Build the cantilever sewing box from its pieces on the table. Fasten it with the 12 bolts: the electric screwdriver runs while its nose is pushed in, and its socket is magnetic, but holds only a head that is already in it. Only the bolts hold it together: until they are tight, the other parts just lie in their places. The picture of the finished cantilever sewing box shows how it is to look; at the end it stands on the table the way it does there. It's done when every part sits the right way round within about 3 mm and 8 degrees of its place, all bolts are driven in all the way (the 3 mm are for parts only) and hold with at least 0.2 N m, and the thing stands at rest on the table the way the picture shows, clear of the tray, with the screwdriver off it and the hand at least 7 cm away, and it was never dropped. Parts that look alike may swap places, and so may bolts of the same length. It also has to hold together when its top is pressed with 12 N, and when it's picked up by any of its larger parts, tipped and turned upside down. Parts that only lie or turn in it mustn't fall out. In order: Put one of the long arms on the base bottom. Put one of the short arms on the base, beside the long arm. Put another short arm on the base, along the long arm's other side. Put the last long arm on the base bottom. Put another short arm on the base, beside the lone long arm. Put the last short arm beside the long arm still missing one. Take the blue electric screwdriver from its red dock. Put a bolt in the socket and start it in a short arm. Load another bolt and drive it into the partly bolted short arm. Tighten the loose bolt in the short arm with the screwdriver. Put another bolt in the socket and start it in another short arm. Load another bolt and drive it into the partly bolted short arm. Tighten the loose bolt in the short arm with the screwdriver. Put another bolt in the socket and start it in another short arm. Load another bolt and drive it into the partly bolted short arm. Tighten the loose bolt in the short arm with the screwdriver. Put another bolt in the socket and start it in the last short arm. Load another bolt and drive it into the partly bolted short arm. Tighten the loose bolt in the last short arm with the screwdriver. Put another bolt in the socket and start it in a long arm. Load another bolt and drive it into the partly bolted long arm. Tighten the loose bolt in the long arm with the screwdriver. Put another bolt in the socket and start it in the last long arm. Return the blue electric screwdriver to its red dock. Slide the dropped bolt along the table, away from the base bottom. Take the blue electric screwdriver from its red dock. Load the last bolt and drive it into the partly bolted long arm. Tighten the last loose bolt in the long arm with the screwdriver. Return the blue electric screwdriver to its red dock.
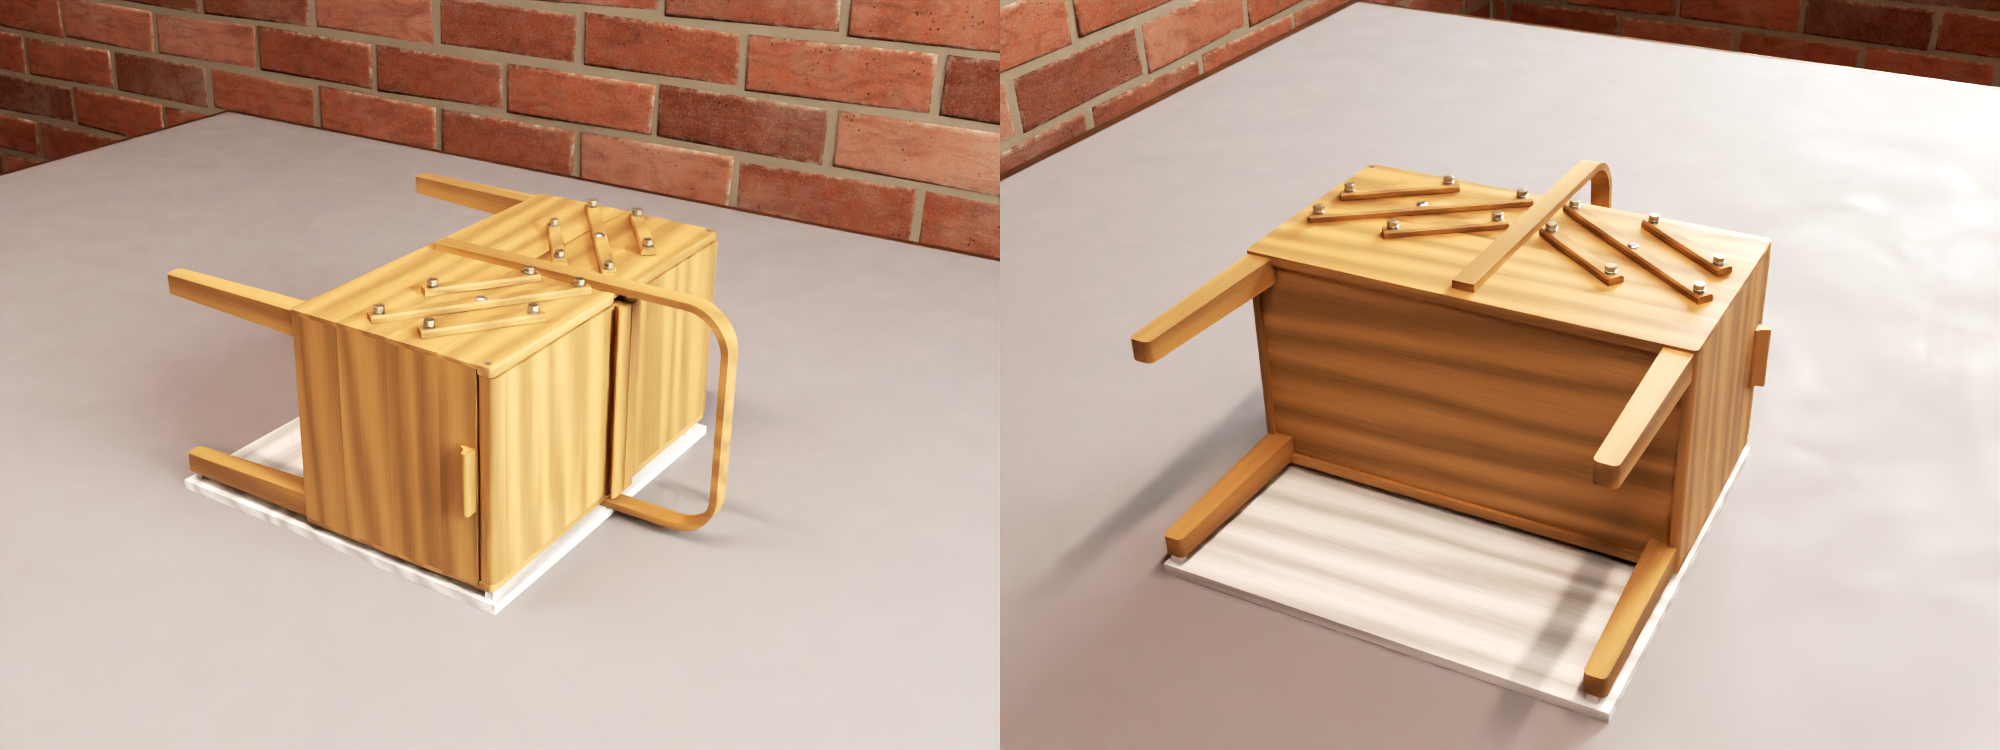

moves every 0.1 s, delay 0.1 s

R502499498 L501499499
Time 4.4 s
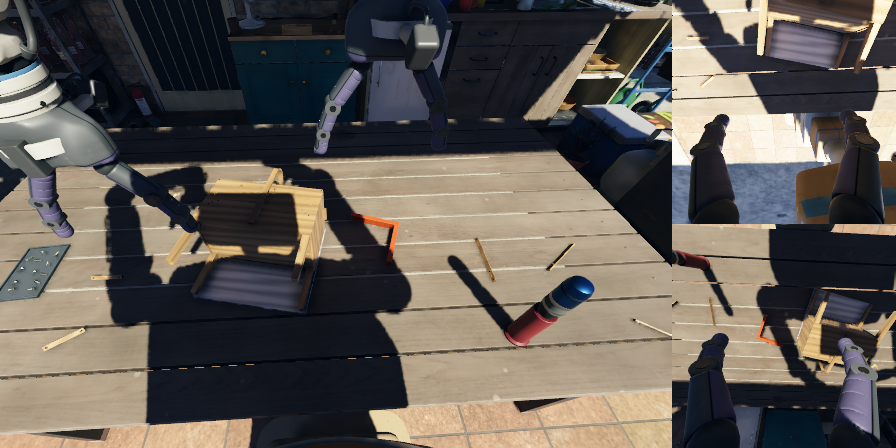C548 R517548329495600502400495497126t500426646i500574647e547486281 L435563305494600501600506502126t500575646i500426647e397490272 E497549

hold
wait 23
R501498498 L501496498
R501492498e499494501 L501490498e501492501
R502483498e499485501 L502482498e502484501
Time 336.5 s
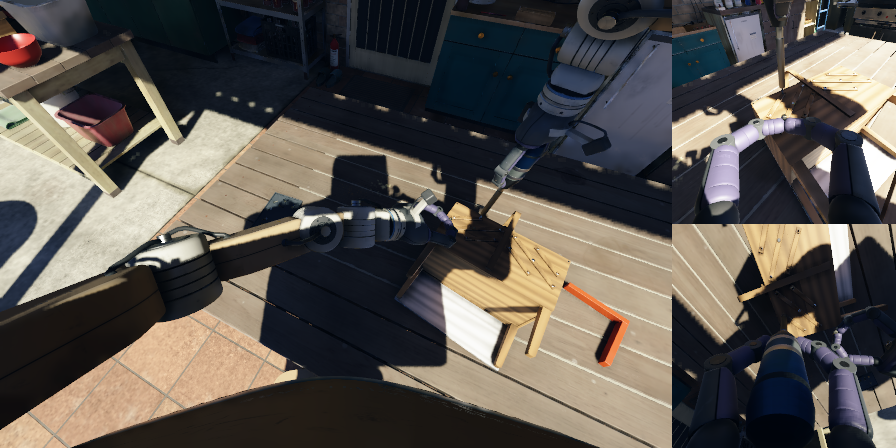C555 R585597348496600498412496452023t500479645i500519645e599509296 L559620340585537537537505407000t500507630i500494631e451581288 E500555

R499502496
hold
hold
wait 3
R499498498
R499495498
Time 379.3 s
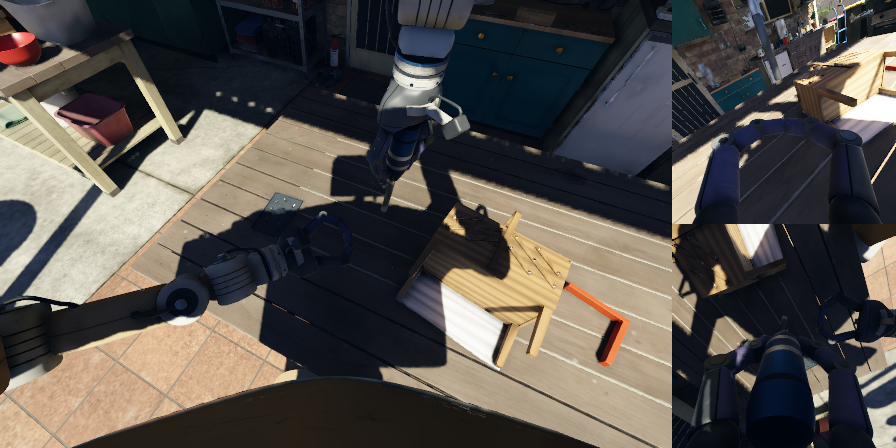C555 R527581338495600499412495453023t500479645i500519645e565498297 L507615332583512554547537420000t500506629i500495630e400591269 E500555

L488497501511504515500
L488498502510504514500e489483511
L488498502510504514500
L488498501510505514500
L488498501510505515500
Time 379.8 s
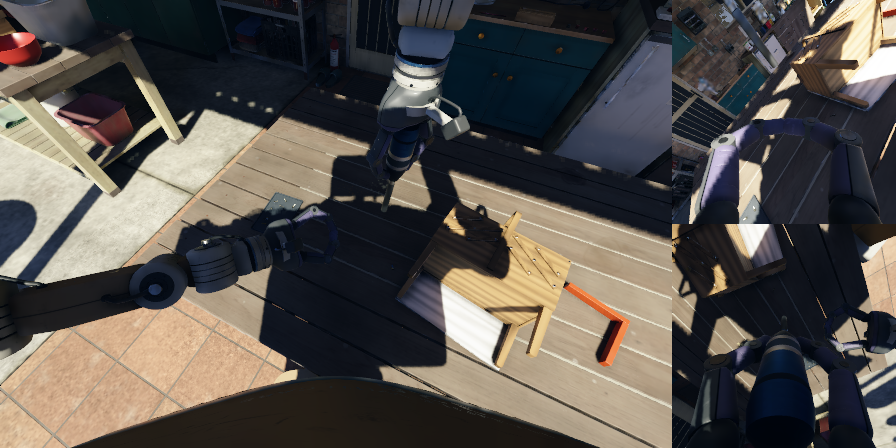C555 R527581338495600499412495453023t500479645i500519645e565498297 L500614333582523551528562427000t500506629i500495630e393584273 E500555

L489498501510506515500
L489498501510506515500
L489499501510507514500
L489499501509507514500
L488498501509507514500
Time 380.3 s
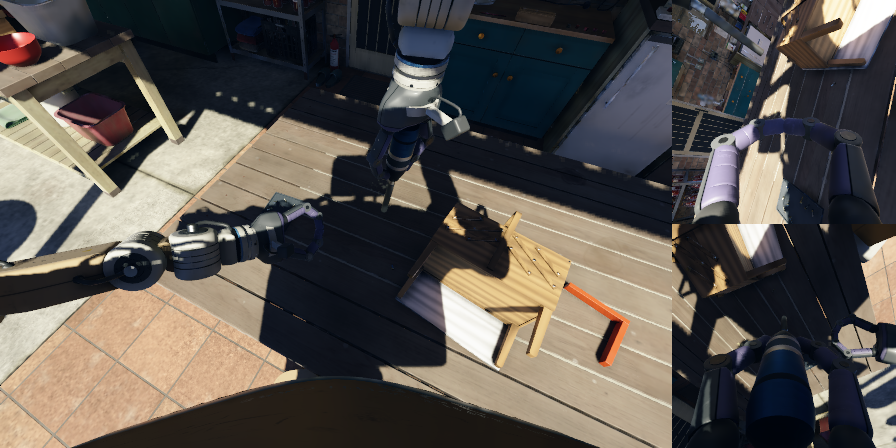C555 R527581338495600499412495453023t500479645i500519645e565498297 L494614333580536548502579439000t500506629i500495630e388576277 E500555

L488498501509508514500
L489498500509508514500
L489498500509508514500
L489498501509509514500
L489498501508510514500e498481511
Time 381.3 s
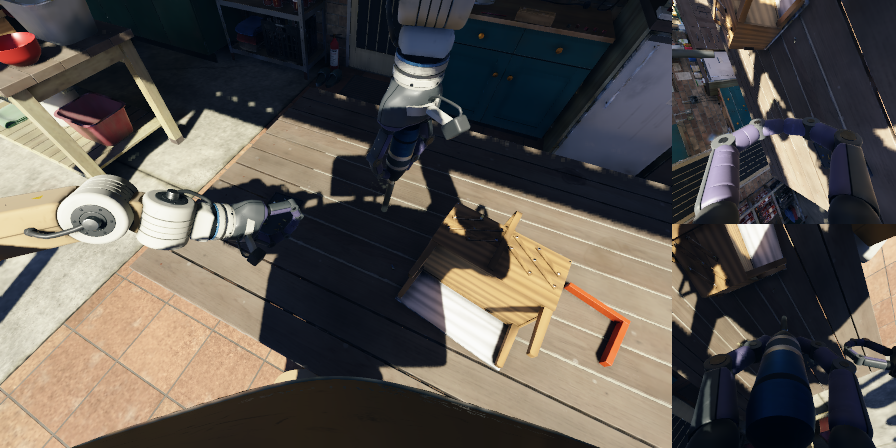C555 R527581338495600499412495453023t500479645i500519645e565498297 L483613334571559539447581474000t500506629i500495630e384560284 E500555

L490498501507511513500
L489499501507512513500
L489499501506512513500
L489498501506512513500
L489498501506513512500
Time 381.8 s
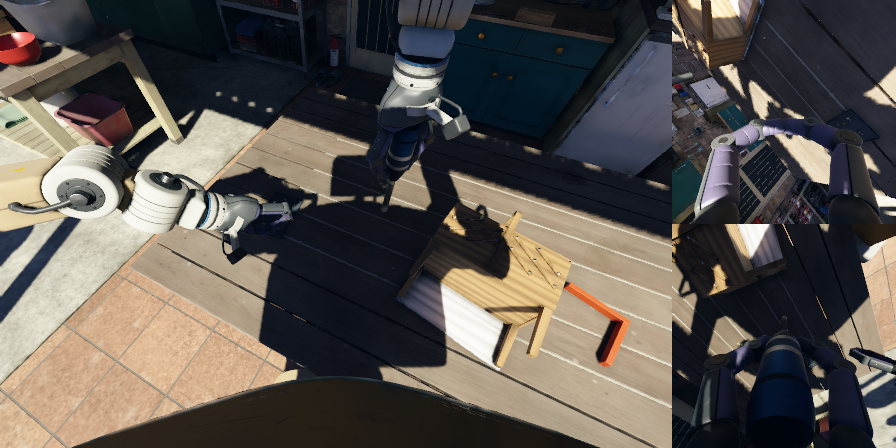C555 R527581338495600499412495453023t500479645i500519645e565498297 L478613334563570533427568497000t500506629i500495630e384553287 E500555

L489499501506513512500
L489499501505513512500
L489498501505514512500
L489498501505514512500
L489498501504514512500
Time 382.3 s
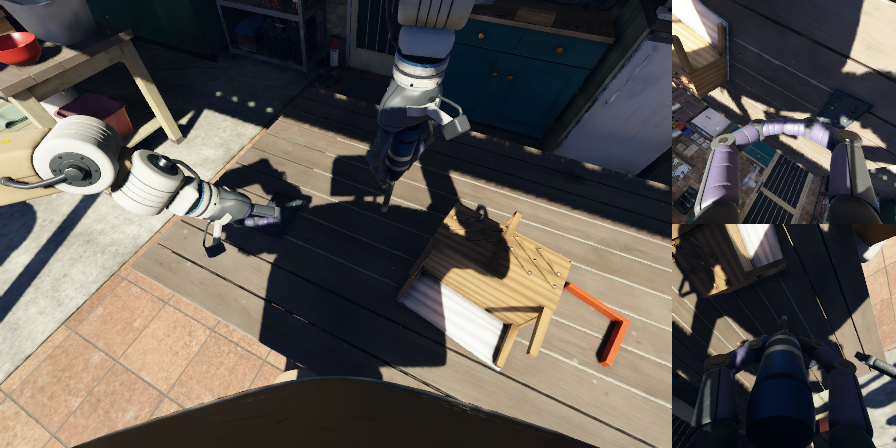C555 R527581338495600499412495453023t500479645i500519645e565498297 L472614334555579527417550522000t500506629i500495630e386547290 E500555

L489498501504514511500e507485508
L489498501504514511500
L489498501504515511500
L489498501503515511500
L489498501502515510500
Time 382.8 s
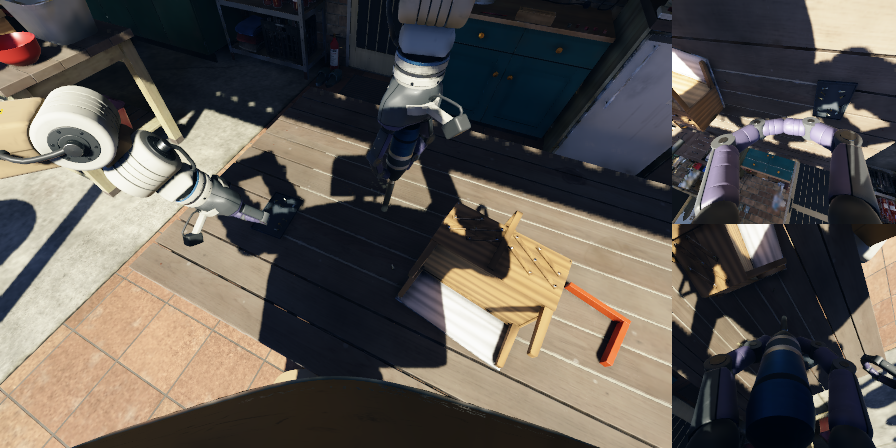C555 R527580338495600499412495453023t500479645i500519645e565498296 L465614334543588520419529550000t500506629i500495630e389540293 E500555

L490499501502515510500
L490499501502515510500
L489498501502515510500
L489497500502516510500
L489498500501516509500
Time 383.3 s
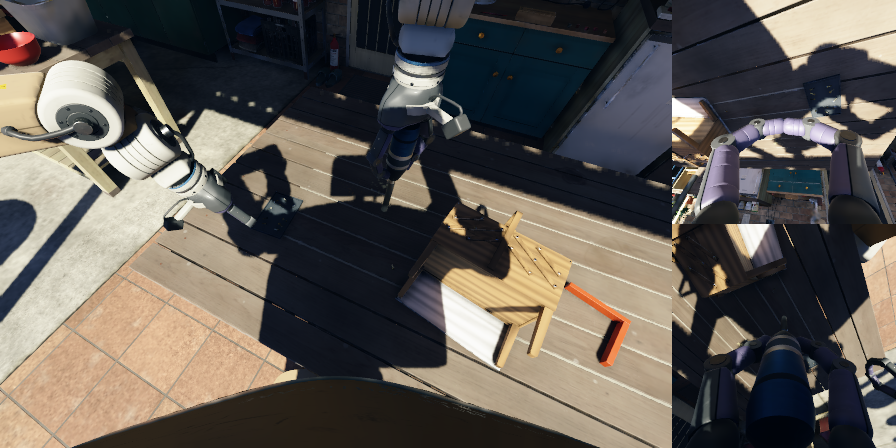C555 R527580338495600499412495453023t500479645i500519645e565498296 L459615334533594513430515570000t500506629i500495630e392536295 E500555

L489498501500516509500
L490498501500516509500
L489498501500516509500
L489498500500516509500
L490498501499516508500
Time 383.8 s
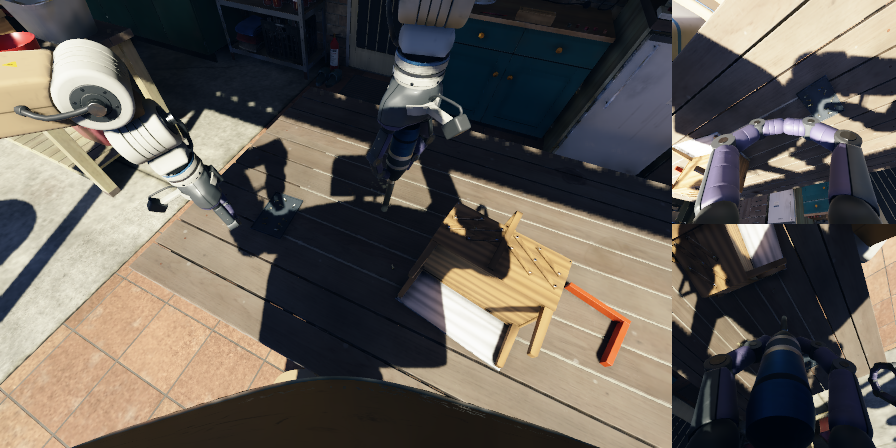C555 R527580338495600499412495453023t500479645i500519645e565498296 L452616334520598506452505588000t500506629i500495630e396532298 E500555

L490499501499517508500
L489499501499517508500
L488499500498516508500
L489498501498516507500
L491498501498515506500
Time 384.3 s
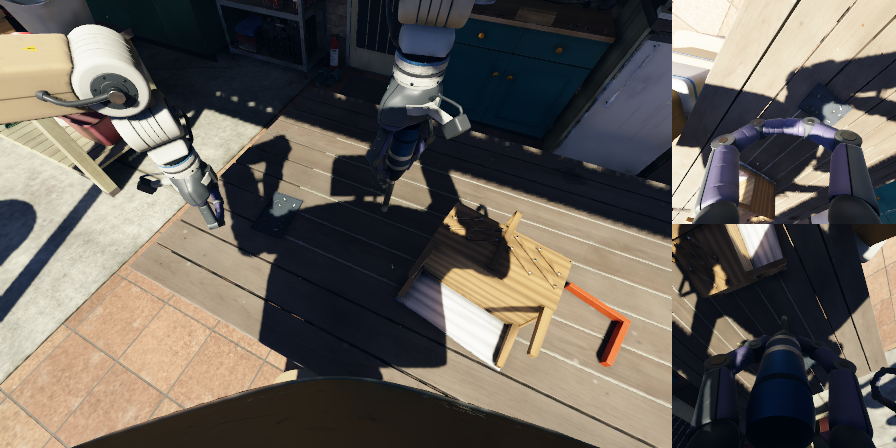C555 R527580338495600499412495453023t500479645i500519645e565498296 L444616334507600499480502598000t500506629i500495630e401528300 E500555

L492498500498512506500
L495498499498508504500
L498498499499504502500
hold
hold
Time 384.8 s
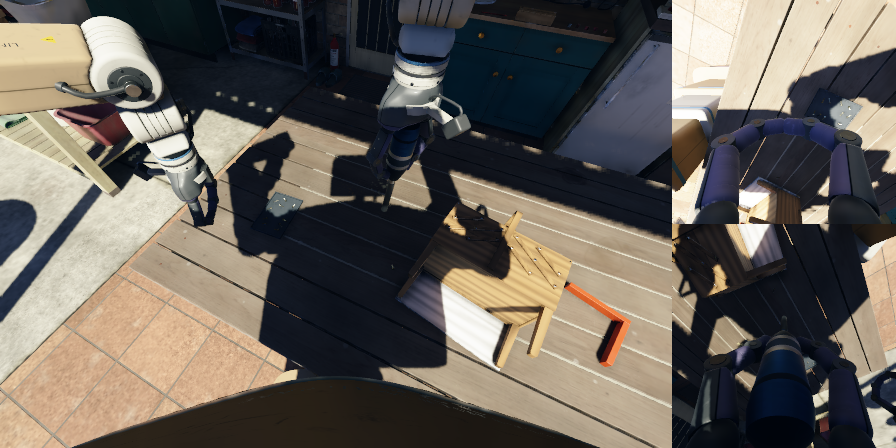C555 R527580337495600499412495453023t500479645i500519645e565498296 L440616335499600495499505600000t500506629i500495630e405526301 E500555

hold
B500500498
B499500488
B497500473
B496499457
B495499444
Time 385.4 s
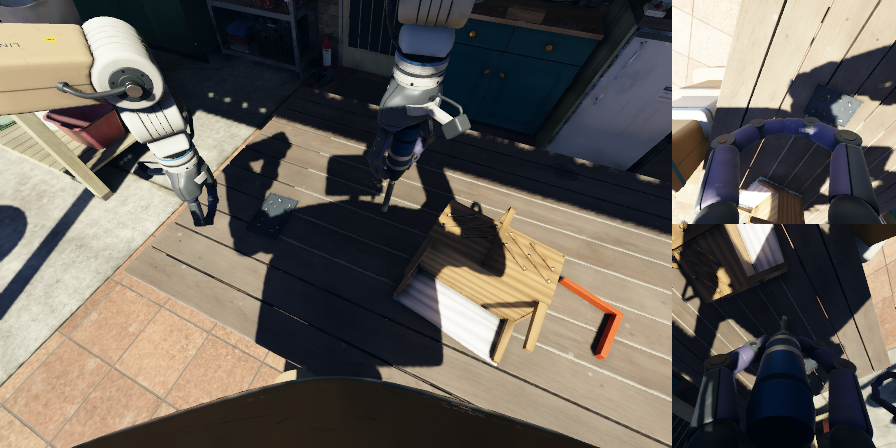C555 R527581337495600499412495453023t500479645i500519645e565498296 L440616335499600495499505600000t500506629i500495630e405526301 E500555

B494500435
B493500430
B494499433
B494499440
B495499452
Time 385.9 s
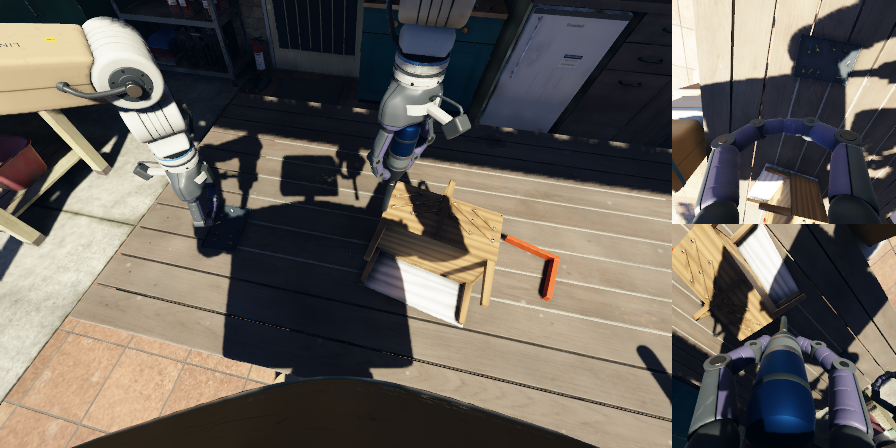C555 R527580337494600499412495453023t500479645i500519645e566498295 L440616335499600495499505600000t500506629i500495630e407526303 E500555

B497500469
B499500484
B499500487
B498499477
B496498460
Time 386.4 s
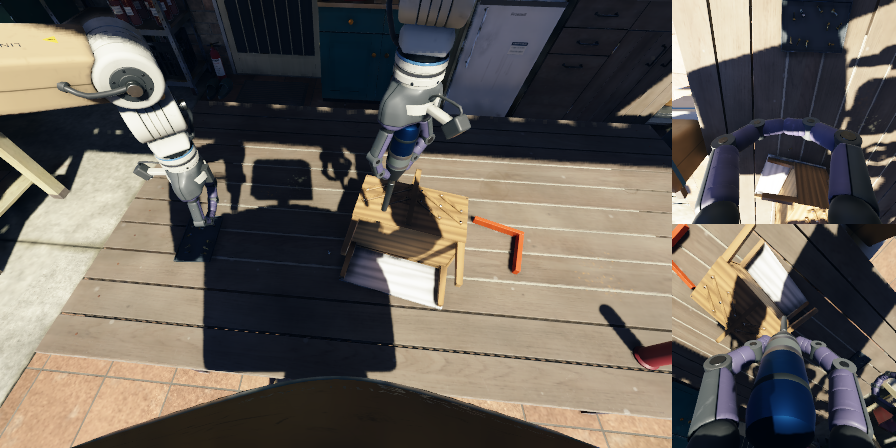C555 R527581338494600499412495453023t500479645i500519645e565498296 L440616335499600495499505600000t500506629i500495630e405526302 E500555

B495497446
B495497436
B494498432
B494498432
B495497438
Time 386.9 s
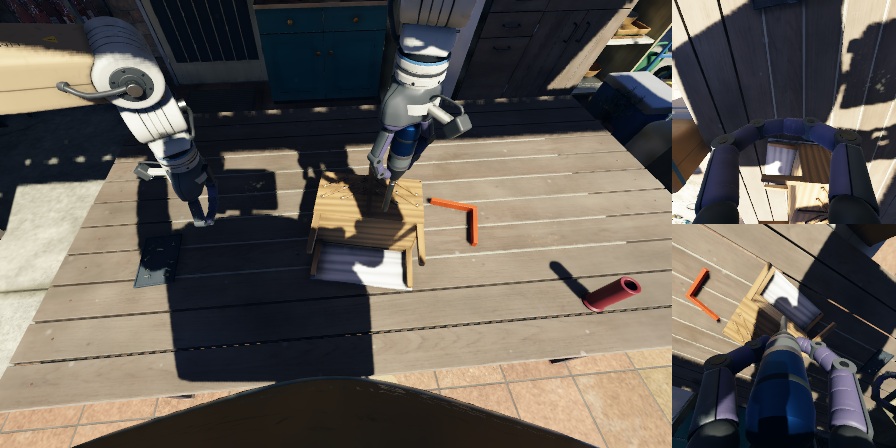C555 R527581337494600499412495453023t500479645i500519645e567498294 L440616335498600495499505600000t500506629i500495630e407526303 E500555

B496497450
B497498464
B498499482
hold
hold
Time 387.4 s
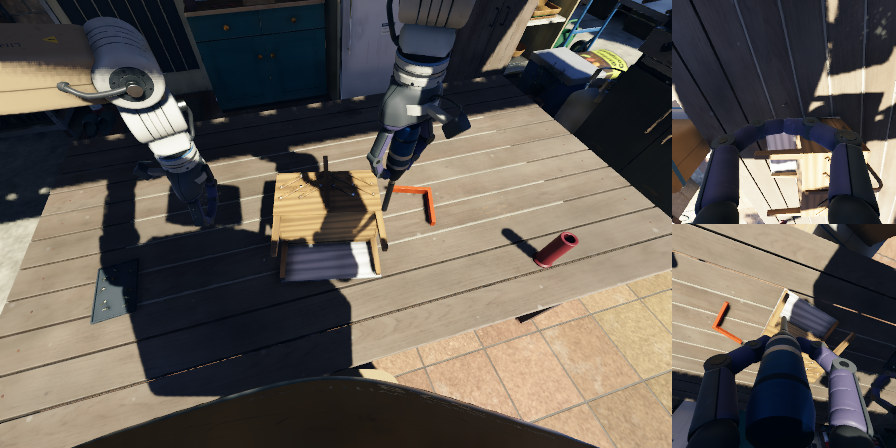C555 R527581338494600499412495453023t500479645i500519645e564498296 L440616335498600495499505600000t500506629i500495630e404526302 E500555

hold
hold
hold
hold
hold
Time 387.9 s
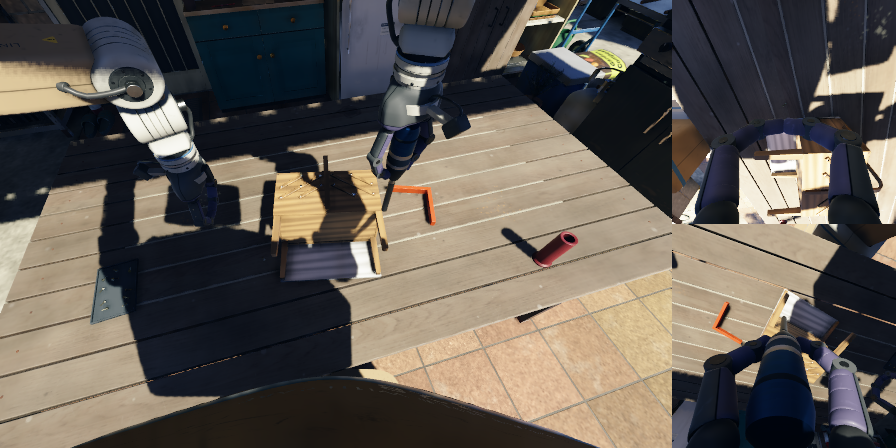C555 R527581337495600499412495453023t500479645i500519645e565498296 L440616335499600495499505600000t500506629i500495630e405526301 E500555

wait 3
L501502498
L501510498
L501521498e506511504
L500533499
L500542499
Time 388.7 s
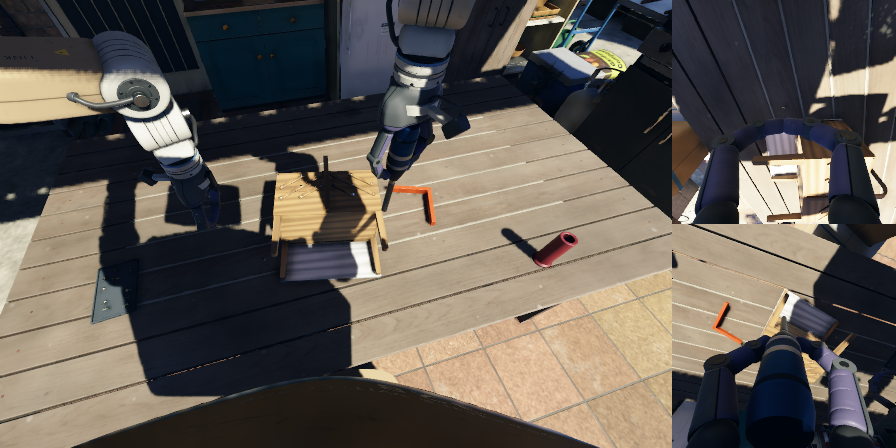C555 R527581338495600499412495453023t500479645i500519645e565498297 L440622335498600495499505600000t500506629i500495630e406530302 E500555

L500548498
L501547498
L501545497
L501538498
L500528499
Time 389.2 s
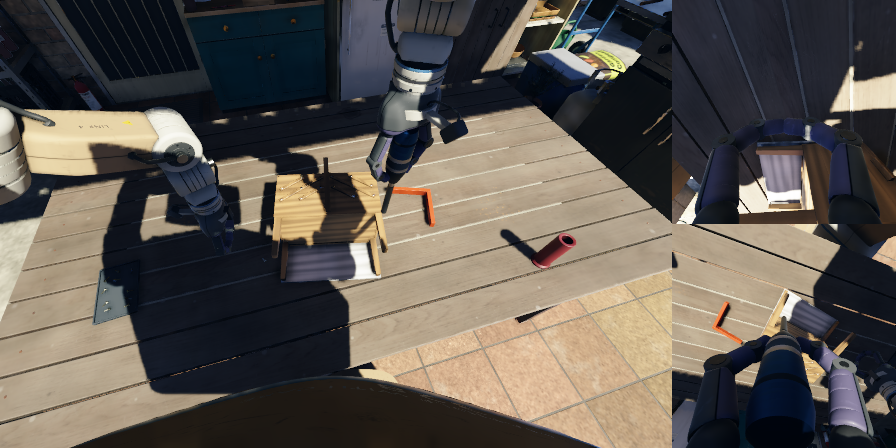C555 R527582338495600499412495453023t500479645i500519645e565499297 L440647335498600494499506600000t500506629i500495630e411546303 E500555

L500515499
L501506499
L501500499
hold
hold
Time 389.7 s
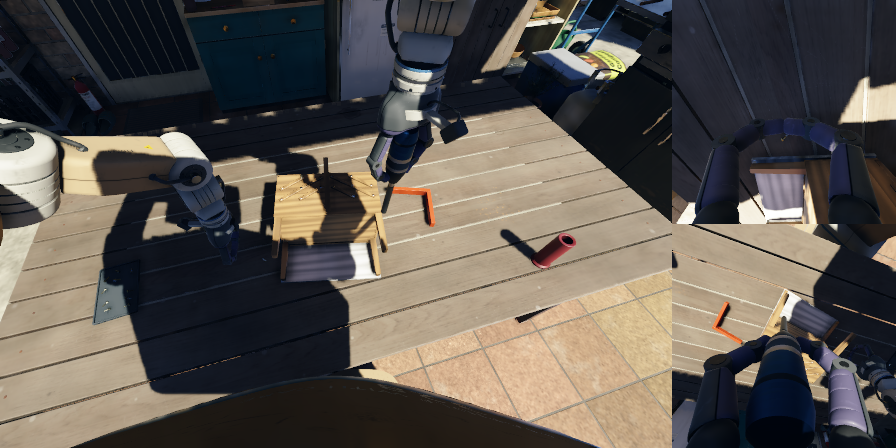C555 R527582338495600499412495453023t500479645i500519645e565499297 L440655335499600495499505600000t500506629i500495630e413552303 E500555

hold
L505500499500500497500
L511502499501500493500
L516503499501500489500
L518504500501500488500
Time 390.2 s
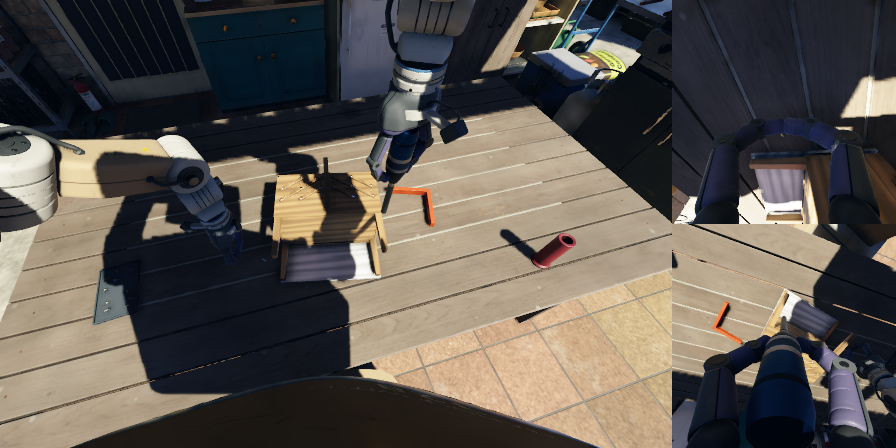C555 R527582338495600499412495453023t500479645i500519645e565499297 L443656335505600495499505600000t500506629i500495630e412553302 E500555

L518505500501499487500
L519506499501500487500
L518506499501500488500
L517506499501500490500
L516507499501500492500
